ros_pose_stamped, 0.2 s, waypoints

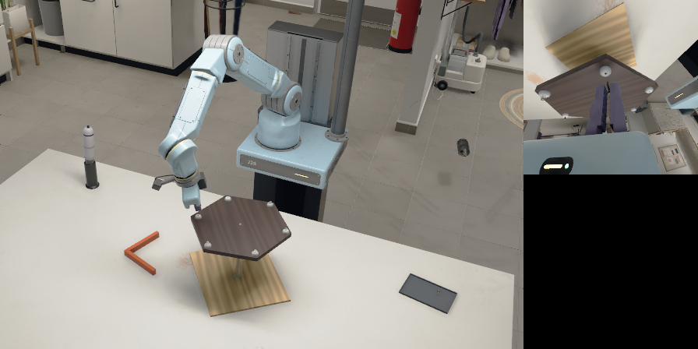R 619 -43 243, -19 20 -96, -87 -49 7, 6. Base. Camera 1850 564 1266, -79 -27 -56, -36 93 6
pose: {position: {x: 0.6187, y: -0.0432, z: 0.2434}, orientation: {x: -0.852, y: 0.506, z: 0.132, w: 0.038}}
gripper: {position: 0.0057}
base: {forward: 0.0000, left: 0.0000, turn_left: 0.000}

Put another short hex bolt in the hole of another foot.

pose: {position: {x: 0.6190, y: -0.0435, z: 0.2418}, orientation: {x: -0.852, y: 0.506, z: 0.132, w: 0.038}}
gripper: {position: 0.0000}
